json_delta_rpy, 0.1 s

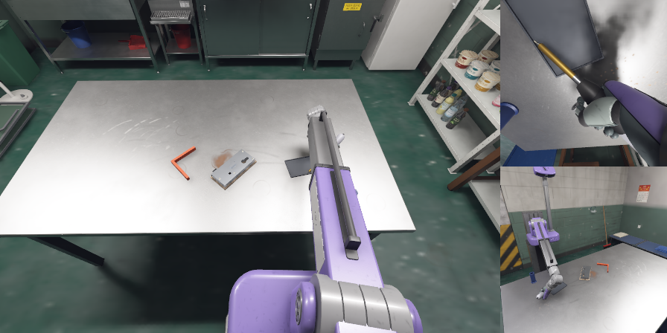R 667 -217 44, -71 -66 -24, 29 3 -96, 0, tips 37 65 101, 19 31 73, 5 29 74, -8 26 69, -20 27 69. Base. Head 1 55. Camera 29 172 894, 57 1 -82, 2 -100 0

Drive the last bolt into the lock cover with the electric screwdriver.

{"arm": {"position": {"x": -1.4, "y": 4.5, "z": -0.2}}}
